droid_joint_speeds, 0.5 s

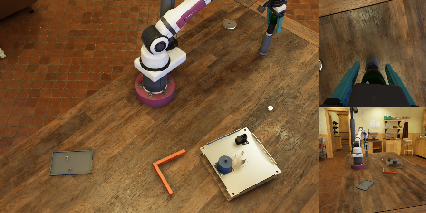R joints -72 51 60 -18 66 -17, 182 552 911, 8 22 -97, 95 -32 0, 55. Camera 673 -657 1880, -42 44 -79, 70 71 2

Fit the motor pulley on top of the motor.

[0.00, -0.22, -0.03, -0.09, 0.30, -0.11, 0.31]
